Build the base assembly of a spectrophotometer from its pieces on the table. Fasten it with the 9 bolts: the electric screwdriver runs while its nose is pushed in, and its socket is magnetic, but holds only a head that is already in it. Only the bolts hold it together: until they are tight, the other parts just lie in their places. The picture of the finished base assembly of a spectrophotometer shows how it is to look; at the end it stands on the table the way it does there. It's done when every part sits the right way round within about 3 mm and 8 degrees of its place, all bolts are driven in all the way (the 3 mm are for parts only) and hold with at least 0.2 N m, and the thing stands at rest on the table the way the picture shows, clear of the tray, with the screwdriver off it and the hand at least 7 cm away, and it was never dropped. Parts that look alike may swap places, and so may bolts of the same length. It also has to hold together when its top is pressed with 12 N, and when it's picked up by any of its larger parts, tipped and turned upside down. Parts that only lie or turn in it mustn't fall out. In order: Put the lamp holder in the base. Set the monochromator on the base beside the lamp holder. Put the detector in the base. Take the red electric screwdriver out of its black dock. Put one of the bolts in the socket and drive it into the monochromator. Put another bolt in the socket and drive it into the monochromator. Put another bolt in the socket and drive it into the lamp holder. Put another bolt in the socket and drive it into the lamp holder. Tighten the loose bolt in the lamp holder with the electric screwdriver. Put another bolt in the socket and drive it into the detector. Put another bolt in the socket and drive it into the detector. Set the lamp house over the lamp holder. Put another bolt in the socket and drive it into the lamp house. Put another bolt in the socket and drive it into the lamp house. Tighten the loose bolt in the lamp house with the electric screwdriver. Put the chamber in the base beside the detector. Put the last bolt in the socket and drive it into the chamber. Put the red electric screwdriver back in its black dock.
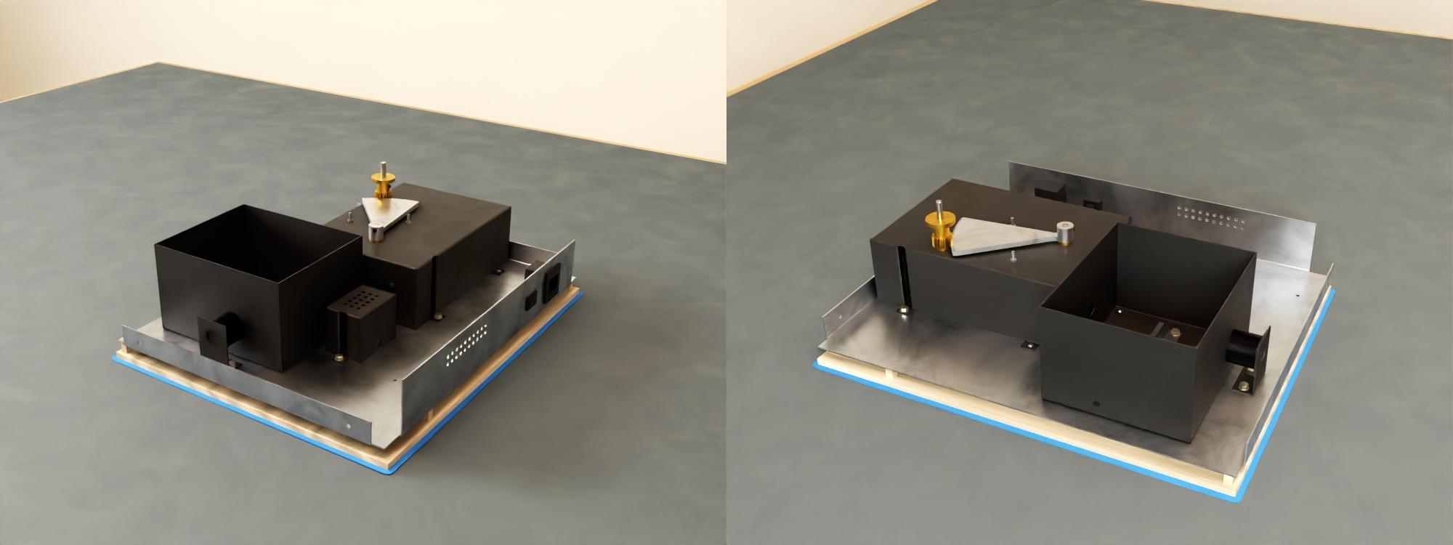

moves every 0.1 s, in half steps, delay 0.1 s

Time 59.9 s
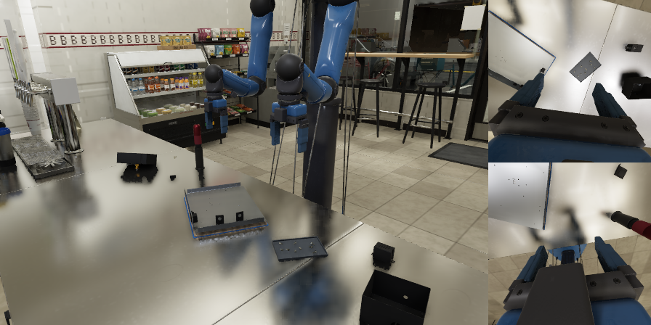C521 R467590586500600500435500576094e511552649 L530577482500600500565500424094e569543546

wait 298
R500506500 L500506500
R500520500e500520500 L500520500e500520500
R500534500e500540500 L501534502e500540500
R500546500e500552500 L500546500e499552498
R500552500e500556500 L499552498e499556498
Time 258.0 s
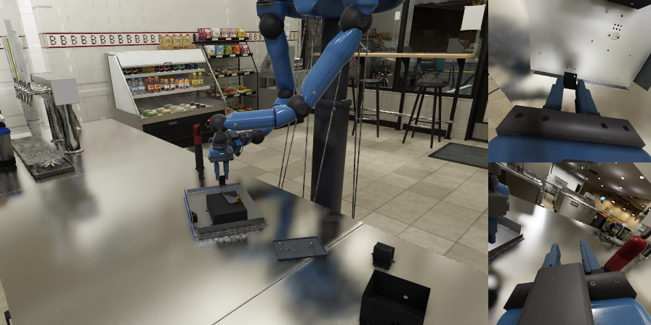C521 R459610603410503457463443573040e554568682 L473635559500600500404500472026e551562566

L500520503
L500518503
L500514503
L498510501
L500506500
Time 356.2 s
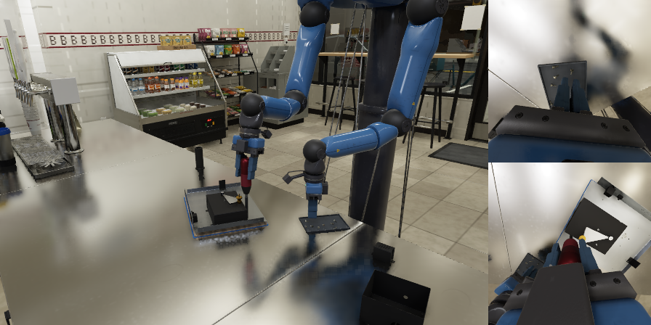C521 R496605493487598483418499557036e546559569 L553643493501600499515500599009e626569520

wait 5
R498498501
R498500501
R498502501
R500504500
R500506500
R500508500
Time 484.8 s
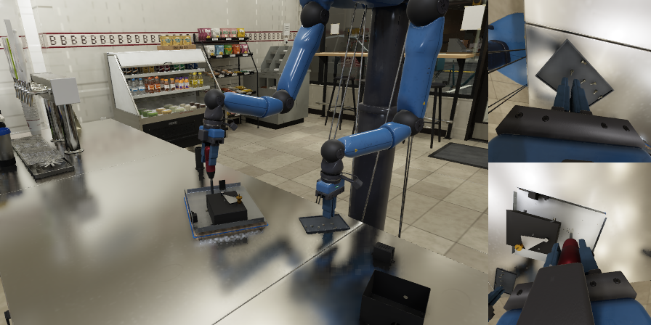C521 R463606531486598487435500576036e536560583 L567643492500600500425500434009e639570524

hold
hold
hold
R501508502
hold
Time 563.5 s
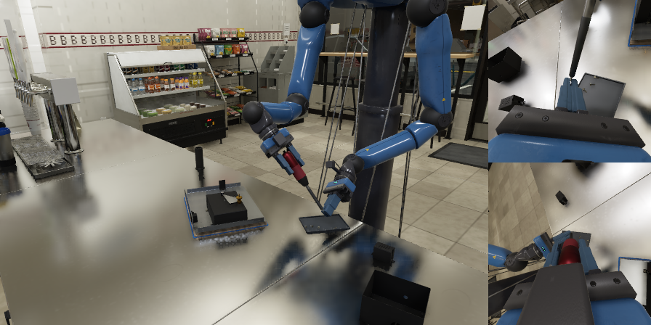C521 R538598489557573461418543461036e550563578 L561635482445547431453550572002e664567526

R499504498526540488500
R500502500529544489500
R500502500529546489500
R500502500530544487500
R500502500529544489500
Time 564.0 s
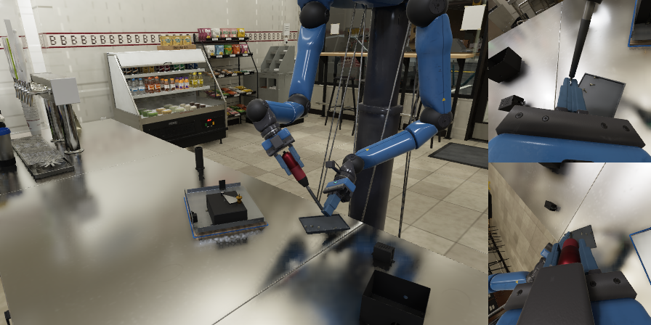C521 R537599489549577460418557510036e552564579 L561635482445547431453550572001e664567526

R498502501529544489500
R498502501528544487500
R498502501529544489500
R500500503529544489500
R500500503528544487500
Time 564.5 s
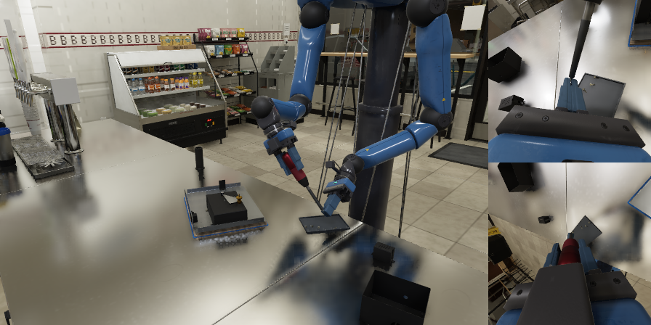C521 R537600490541583463439555557036e553564579 L561635482445547431453550572001e664567526

R501500502514522492500
R502498499492488503500
R503498498482472506500
R502498499482474506500
hold
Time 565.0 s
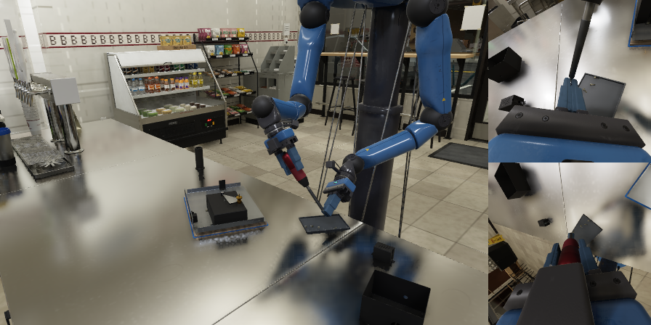C521 R537600489542583463438556554036e553564579 L561635482445547431453550572001e664567526

R502498499502502499500
R502498499506506498500
R503500500502504499500
R501500502
hold
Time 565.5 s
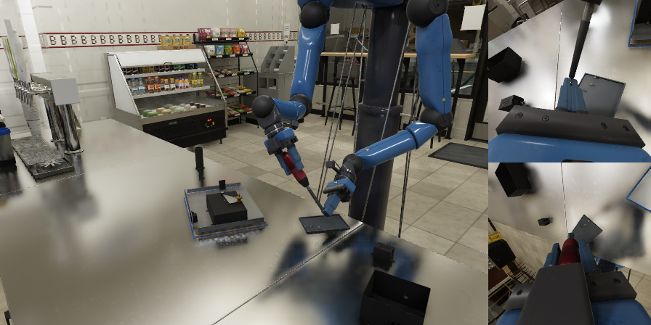C521 R537600489542583463437556554036e553564579 L561635482445547431453550572001e664567526

hold
L498500501500500500515
hold
hold
hold
hold
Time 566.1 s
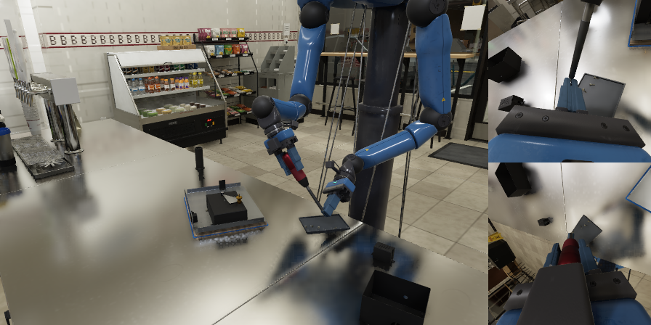C521 R537600489541583463437556554036e553564579 L561635482445547431453550572001e663567526

hold
L503500500
hold
hold
hold
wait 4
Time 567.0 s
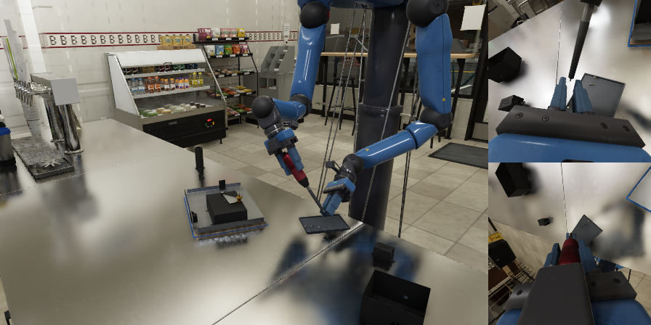C521 R537600489542583463437556554036e553564579 L561635482445547431453550572016e664567526

R500496500
R498494501
R497490502
R492488503
R491484504
R492482506
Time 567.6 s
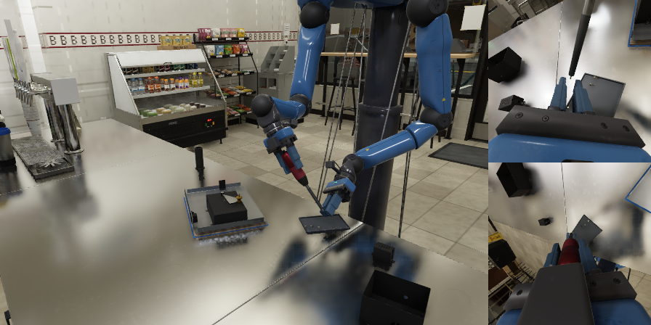C521 R536599490542583463437556554036e553564579 L561635482445547431453550572016e664567526

R492484506
R492488503
R496490501
hold
hold
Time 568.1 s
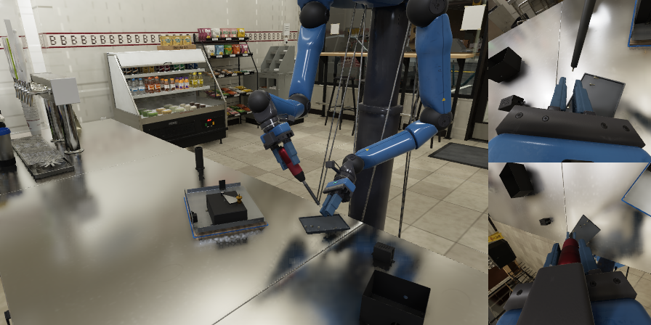C521 R534595490542583463437556554036e552564578 L561635482445547431453550572016e664567526

hold
hold
hold
hold
hold
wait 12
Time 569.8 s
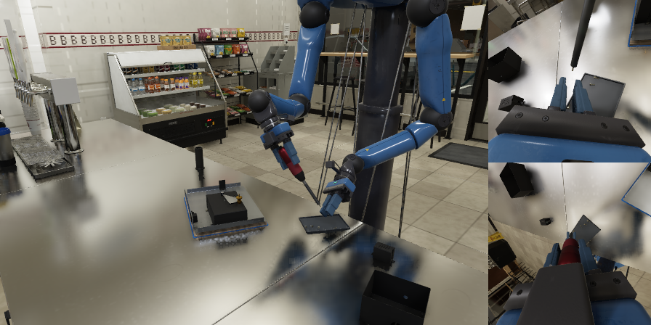C521 R534595490542583463437556554036e552564578 L561635482445547431453550572016e664567526

hold
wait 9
R500496503
R495492504
R489486506502502499500
R477478509503508500500
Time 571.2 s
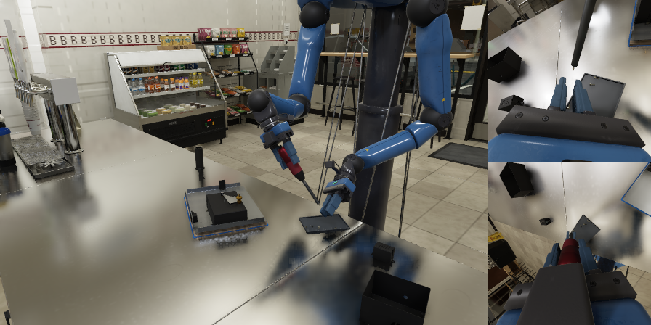C521 R533595491542583463437556554036e551563578 L561635482445547431453550572016e664567526

R465472516504514505500
R449468525508522507500
R436466535510530510500
R425468540511536512500
R416474545514542512500
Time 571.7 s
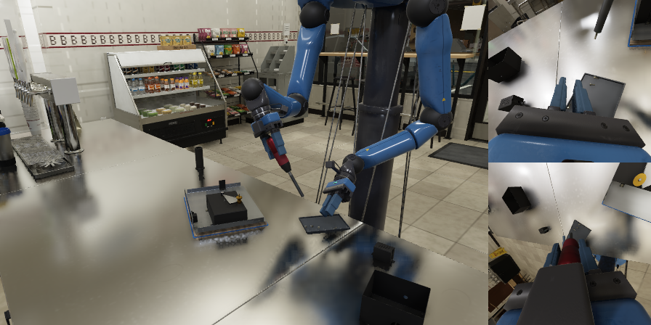C521 R520587498528588461447548570036e549563580 L561635482445547431453550572016e664567526

R409478548514548515500
R407480549512550516500
R408486551511552514500
R409490552511552514500
R413494550508550514500
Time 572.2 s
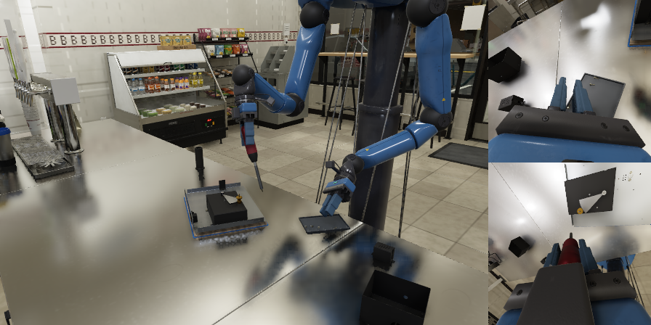C521 R497583510502594465476534591036e546563582 L561635482445547431453550572016e664567526

R417498546506548515500
R428502541505540514500
R444502532504532509500
R461500521503524508500
R476500515502514506500
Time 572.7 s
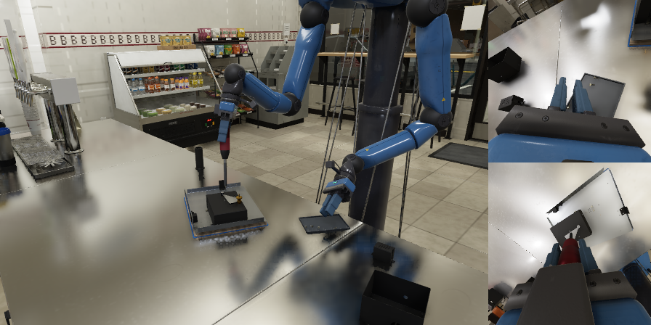C521 R475583522477594476513528595036e543563583 L561635482445547431453550572016e664567526

R489500508500506503500
hold
hold
R503496500500500500500
hold
B500497500
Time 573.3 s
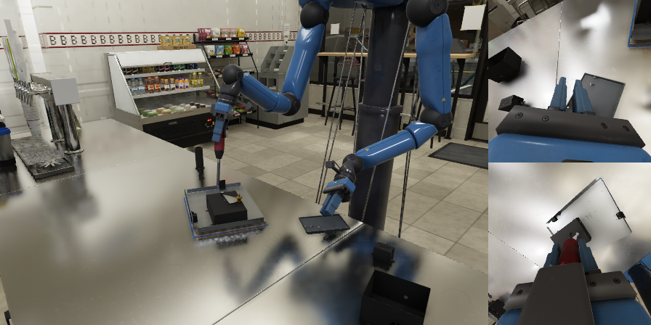C521 R473583524474594477517528595036e543563583 L561635482445547431453550572016e664567526

B500489500
B500480500
B500471500
B500463500
B500457500
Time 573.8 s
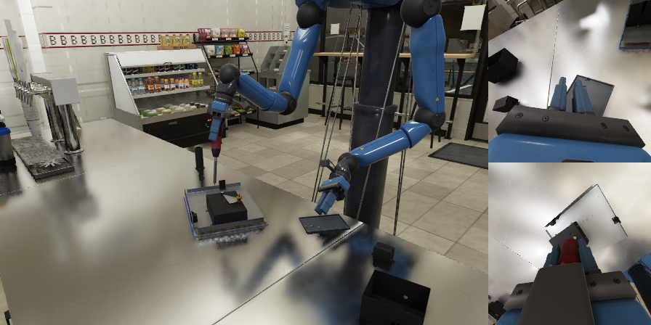C521 R467583531474594478517527595036e535563593 L555635489444547432453550573016e655567536

B500452500
B500448500
B500445500
B500444500
B500445500
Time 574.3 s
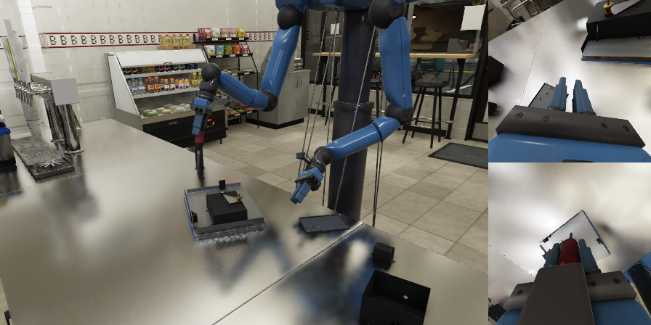C521 R448583553474594477517527595036e516563615 L536635511445547431453550573016e636567558

B500447500
R502498499 B500450499
B500455499
B500462500
B500469500
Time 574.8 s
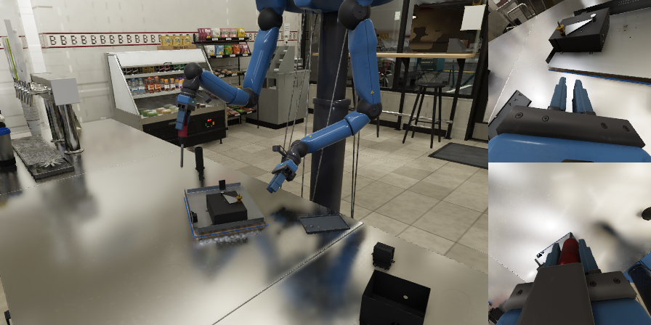C521 R431584573474594477517528595036e501563632 L519635531445547431453551572016e622567575

B500477500
B500486500
B500494500
hold
hold
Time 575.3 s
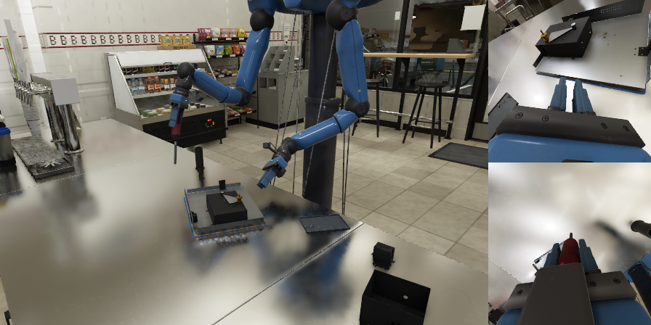C521 R424584581474594477517528595036e494563641 L512635539445547431453551572016e615567583

hold
hold
hold
hold
hold
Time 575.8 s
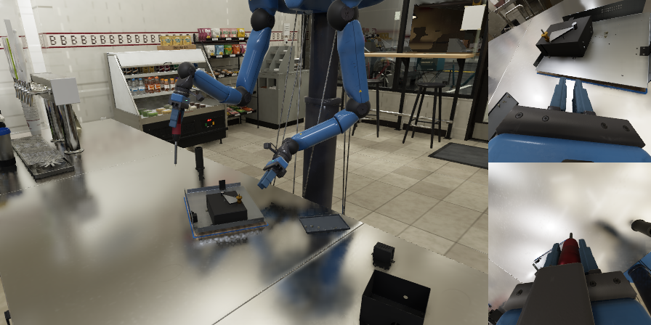C521 R424583581474594477517528595036e494563641 L512635539444547431453550573016e615567583

hold
hold
hold
hold
hold
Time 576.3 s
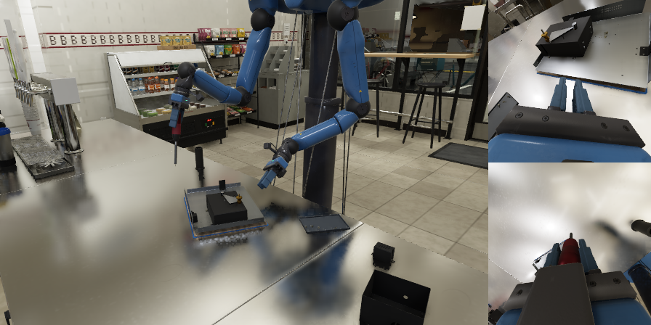C521 R424583581474594477517528595036e494563641 L512635539444547431453550573016e615567583

hold
hold
hold
hold
hold
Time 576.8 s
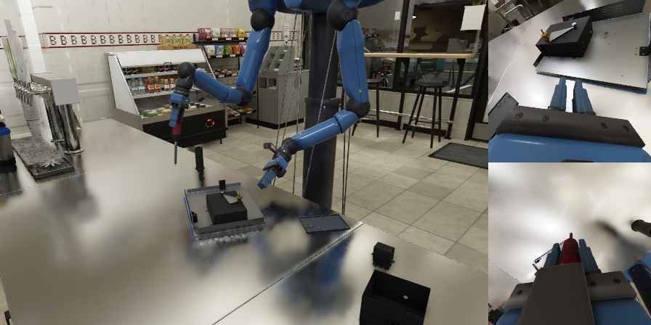C521 R424583581474594477517528595036e494563641 L512635539444547431453550573016e615567583

hold
hold
hold
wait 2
R503498498500496500500 L498500501505496504500
R506498495503490500500 L495498504510492510514
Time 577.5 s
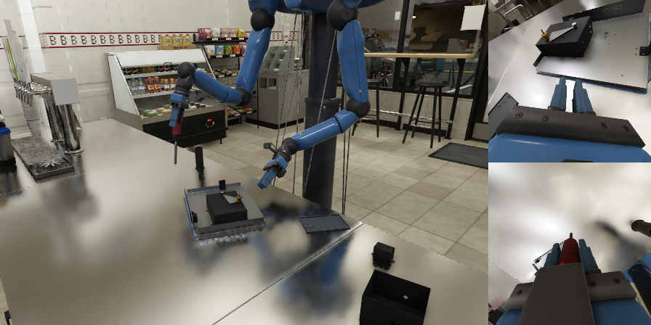C521 R424583581474594477517528595036e494563641 L512635539445547431453550573016e615567583

R511498492504484502500 L492496506516486515500
R516500488504478502500 L490498507524482519500
R522502483506472501500 L487496510532476526500
R526502481507468502500 L485496514537470533500
R527502480507464502500 L482496516541468535500
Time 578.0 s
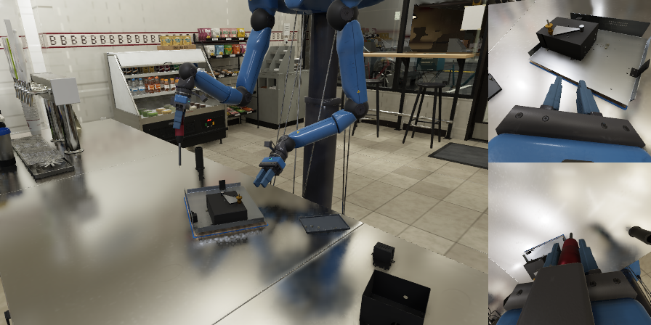C521 R429584577478595477493522597036e495563639 L509634541447552433430517569030e612568582

R529504479507462502500 L481496514542466533500
R529502479507462502500 L481494514542466533500
R529502479507462502500 L481494514541466535500
R529502479507462502500 L482496513541464535500
R528502477507462502500 L481496514542464533500
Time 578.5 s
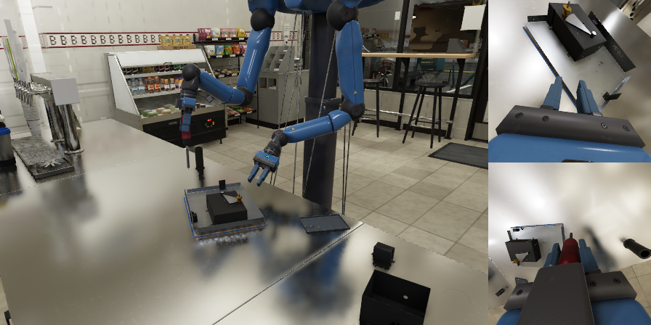C521 R437586570484596477458515589036e496562637 L503633545449561439414467539030e608569582

R526502478507462502500 L479494516543464531500
R526502478505460504500 L482496516543464531500
R526502478504460502500 L482496516541464532500
R527502480504462502500 L479494516543464531500
R527502480504462502500 L479494516544464529500
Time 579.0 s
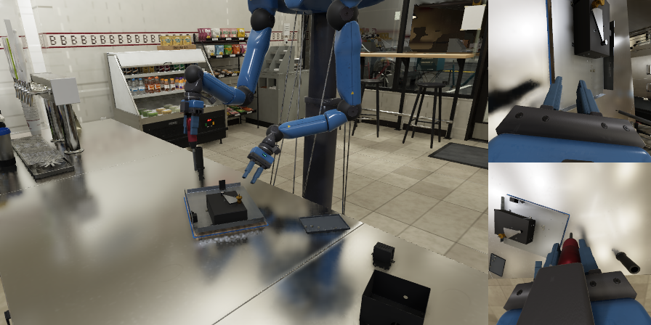C521 R444587564490597477427509568036e497562634 L498632550449569448425435489030e605569582

R527502480504462502500 L480496517543462528500
R529502479504462502500 L480496517542462526500
R529502479504462502500 L479494516543462528500
R527502480504462502500 L479494516545462527500
R526500478502460503500 L480494517545462524500
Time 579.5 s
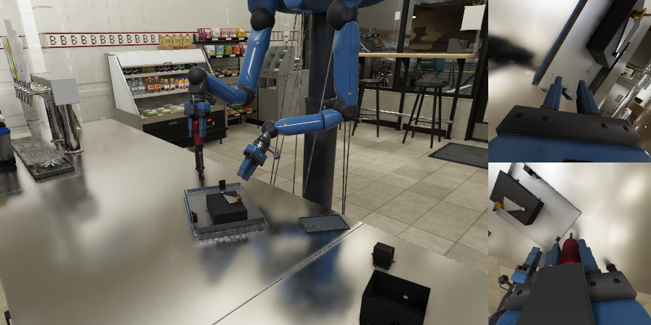C521 R451589559496598479409505540036e497561631 L493631554447574458453433442030e602570582

R526500478502460503500 L480494517545462524500
R527502480503462500500 L480494517545462524500
R527502480503462500500 L479494516546462521500
R527502480501462502500 L479494516547462520500
R526502478501462502500 L479496516546462518500
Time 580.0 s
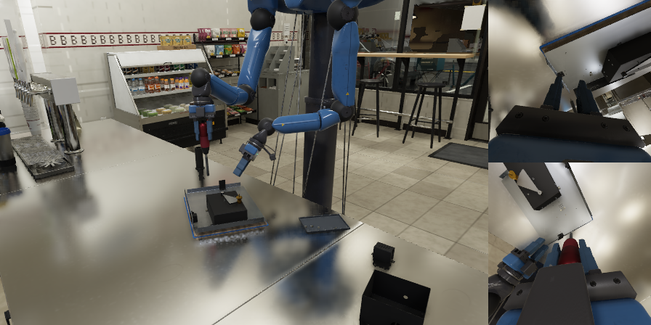C521 R459590552502598481400502500036e498559627 L486630559443578473499466406030e598570583

R526502478501462502500 L479498516542466516500
R527502480501462502500 L477502512535472514500
R524502482501464502500 L477506509528478511500
R521500484500470500500 L479510506520484507500
R516500488500476500500 L484512502514490505500
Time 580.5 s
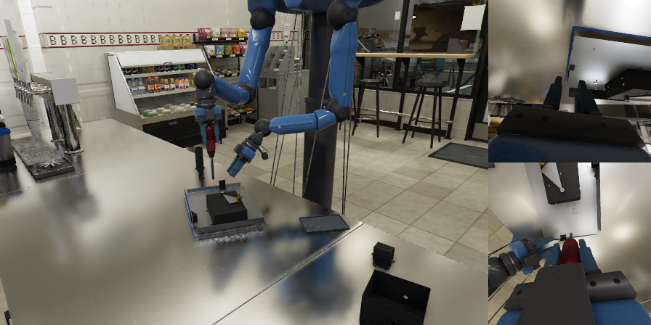C521 R466592546507598484406501466036e498557623 L480631562440578482526497403030e593570582

R511498492500484500500 L489512498
R509498496500490500500 L493508498
L497504500
hold
hold
hold
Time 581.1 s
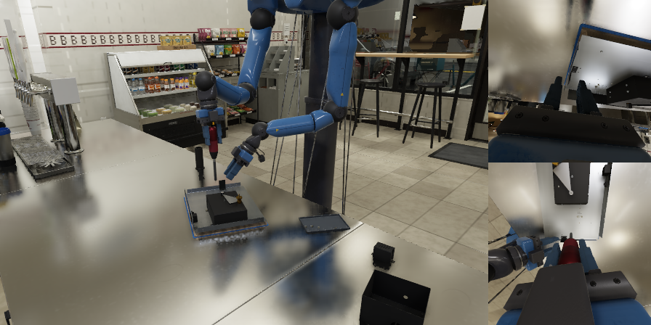C521 R467592545509598485409501458036e499557622 L478633561439578483527500404030e591570582

hold
hold
hold
hold
hold
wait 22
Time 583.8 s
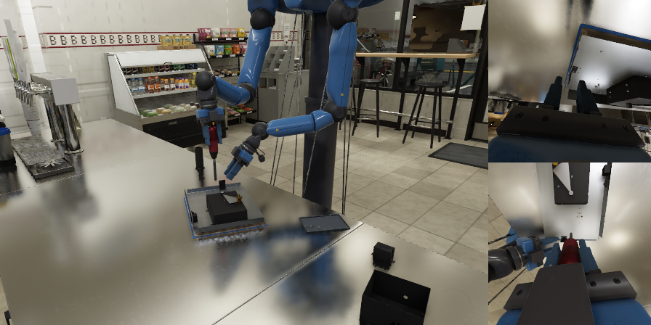C521 R467592545509598485409501458036e499557622 L478633561439578483527500404030e591570582

hold
hold
hold
hold
hold
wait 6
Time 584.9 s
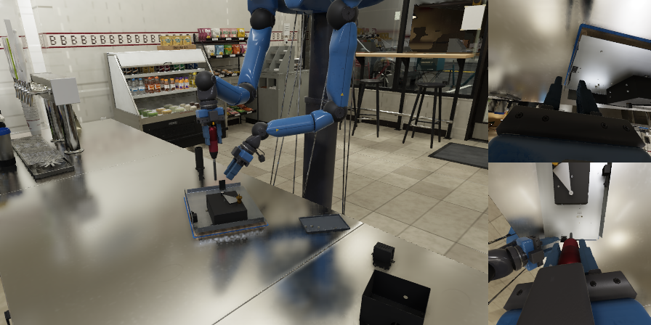C521 R467592545509598485409501458036e499557622 L478633561439578483527500404030e591570582

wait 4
L500502500
L497504500
L495508496498498501500
L495510496
L495510496
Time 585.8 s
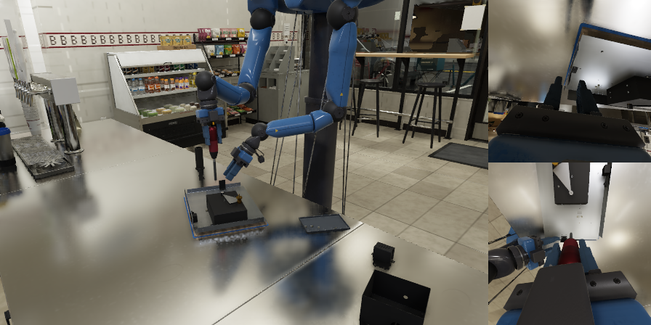C521 R467592545509598485409501458036e499557622 L477634561439577482528500404030e590570582

L493510498
L493508498
L493508498
L494506499
hold
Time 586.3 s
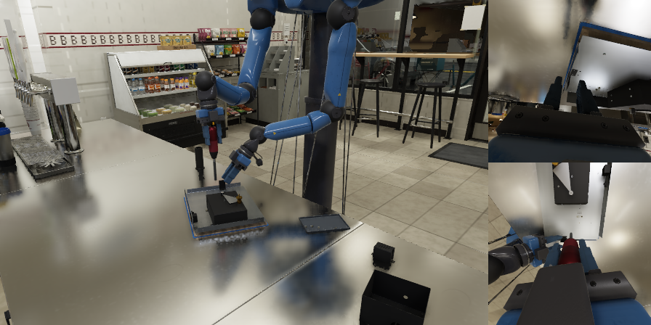C521 R467592545509598485409501458036e499557622 L475637560439577482528500404030e588570581

L500500500
L500500500500500500490
hold
hold
hold
L501498502500500500493
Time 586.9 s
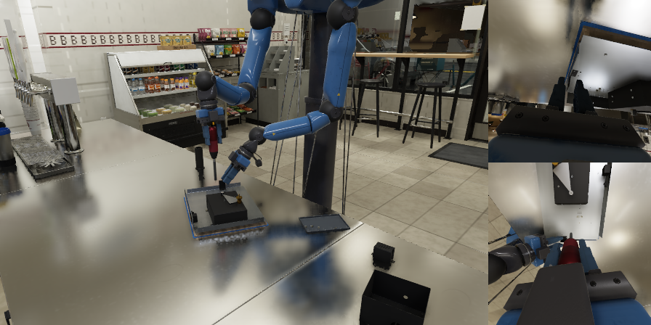C521 R467592545509598485409501458036e499557622 L475638560439577482528500404020e587570581

hold
hold
L502500499500500500495
hold
hold
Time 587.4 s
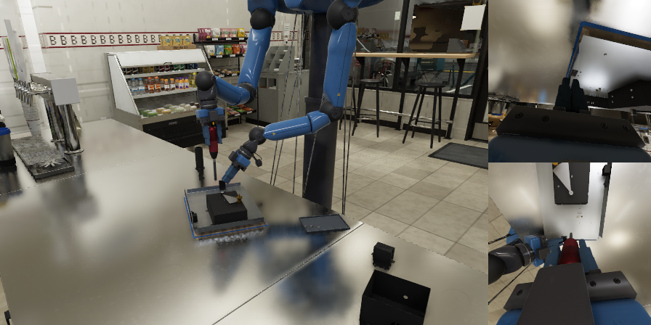C521 R467592545509598485409501458036e499557622 L475638560439577482528500404006e587570581

L501500502500500500493
hold
L500498500
hold
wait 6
L501498502
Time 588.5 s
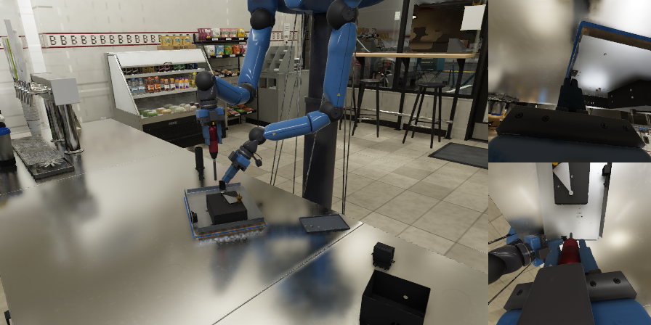C521 R467592545509598485409501458036e499557622 L475638560439577482528500404001e587570581

L502496499
L504494495
L503494490500502500500
L503496490
L501498492
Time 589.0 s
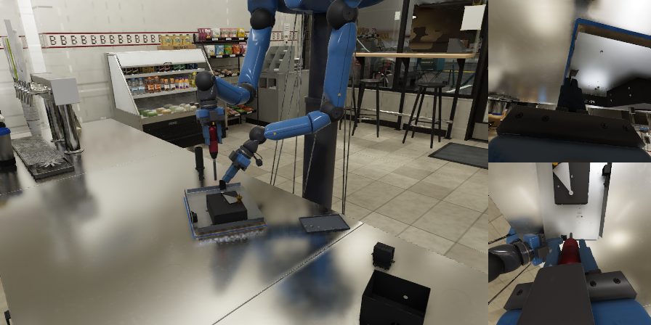C521 R467592545509598485409501458036e499557622 L475637558439577483527500404001e587570581

L502498493
hold
hold
L501500502500502500500
hold
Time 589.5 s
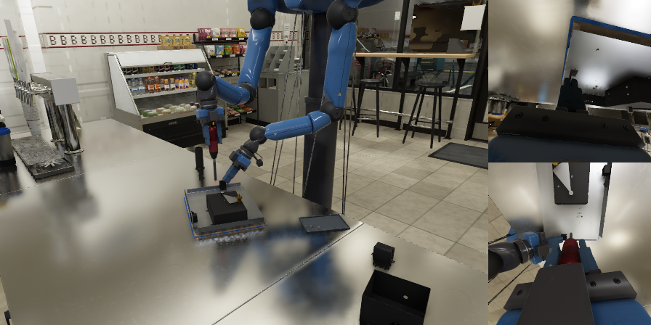C521 R467592545509598485409501458036e499557622 L475637557439577483527500404001e588570581

hold
L500498500
hold
hold
hold
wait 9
